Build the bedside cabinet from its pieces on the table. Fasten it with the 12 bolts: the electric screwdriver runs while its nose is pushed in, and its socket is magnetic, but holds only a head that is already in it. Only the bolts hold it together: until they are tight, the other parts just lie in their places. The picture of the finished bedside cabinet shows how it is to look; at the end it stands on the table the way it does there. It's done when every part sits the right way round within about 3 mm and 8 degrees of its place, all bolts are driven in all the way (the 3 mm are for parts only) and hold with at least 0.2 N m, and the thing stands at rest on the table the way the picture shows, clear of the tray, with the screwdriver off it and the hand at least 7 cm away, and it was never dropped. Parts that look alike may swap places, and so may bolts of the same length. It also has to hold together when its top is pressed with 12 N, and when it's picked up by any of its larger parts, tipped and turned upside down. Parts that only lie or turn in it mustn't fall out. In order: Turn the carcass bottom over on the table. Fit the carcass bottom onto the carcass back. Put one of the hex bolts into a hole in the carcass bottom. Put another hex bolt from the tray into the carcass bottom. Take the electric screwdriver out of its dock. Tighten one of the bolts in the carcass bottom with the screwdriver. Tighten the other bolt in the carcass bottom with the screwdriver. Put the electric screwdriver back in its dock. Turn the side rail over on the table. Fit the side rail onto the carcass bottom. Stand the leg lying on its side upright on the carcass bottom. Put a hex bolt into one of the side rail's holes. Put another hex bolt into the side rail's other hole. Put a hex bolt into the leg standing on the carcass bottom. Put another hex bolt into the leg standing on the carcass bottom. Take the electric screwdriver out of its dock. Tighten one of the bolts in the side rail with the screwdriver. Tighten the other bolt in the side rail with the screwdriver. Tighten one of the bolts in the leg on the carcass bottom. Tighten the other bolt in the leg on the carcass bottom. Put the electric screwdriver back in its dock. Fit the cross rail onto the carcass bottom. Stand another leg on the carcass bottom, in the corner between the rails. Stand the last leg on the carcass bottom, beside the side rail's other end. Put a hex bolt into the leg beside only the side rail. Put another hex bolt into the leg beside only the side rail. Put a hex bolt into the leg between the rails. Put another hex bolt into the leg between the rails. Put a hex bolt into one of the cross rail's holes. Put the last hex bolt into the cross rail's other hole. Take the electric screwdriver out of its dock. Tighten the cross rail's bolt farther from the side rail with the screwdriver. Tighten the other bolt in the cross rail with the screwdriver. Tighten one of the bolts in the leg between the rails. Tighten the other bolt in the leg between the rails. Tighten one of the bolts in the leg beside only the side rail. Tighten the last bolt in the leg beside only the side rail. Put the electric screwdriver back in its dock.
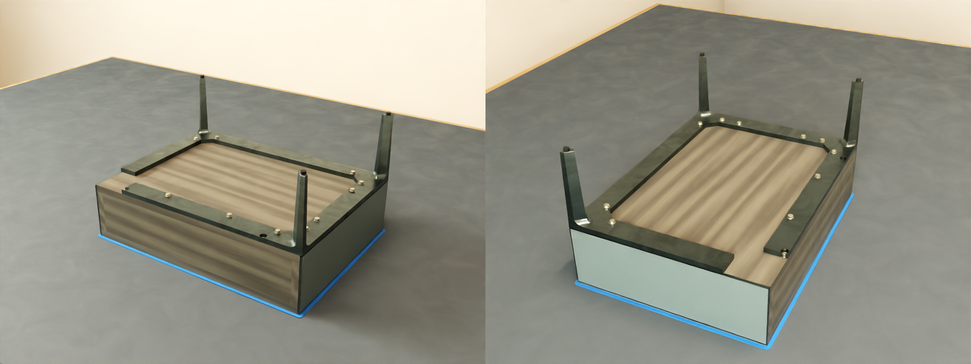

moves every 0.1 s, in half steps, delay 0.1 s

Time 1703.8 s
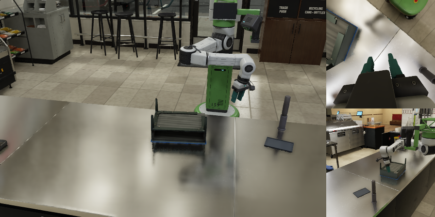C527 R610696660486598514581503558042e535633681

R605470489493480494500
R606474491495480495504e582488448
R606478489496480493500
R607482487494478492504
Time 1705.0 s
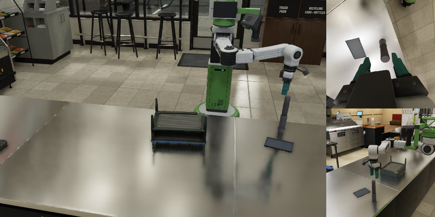C527 R677680653499600501546499589061e590628657

R515514504499496498500
R505512503501498498504
R501508502
hold
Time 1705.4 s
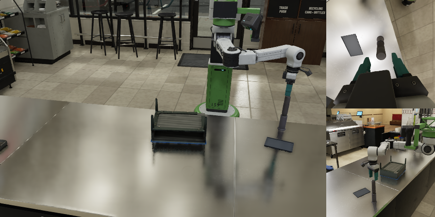C527 R680683654500600501544499590061e594629657

hold
R498498499500500500497
hold
R500500500
R499500502500500500507
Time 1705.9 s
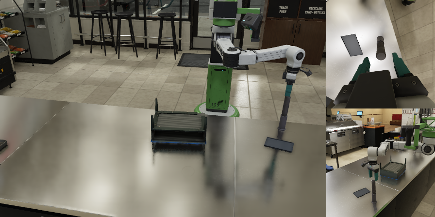C527 R680683654501600501544499590064e594629657

hold
hold
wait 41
R502500501498500499495
R502510501499500502500
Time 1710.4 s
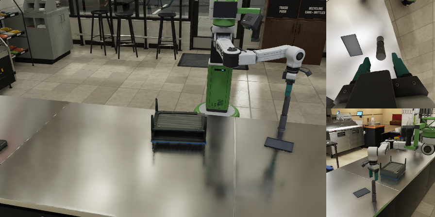C527 R680683654501600501544499590062e594630657

R502526501501500502488
R501546498
R499560496500500500497
R499564498
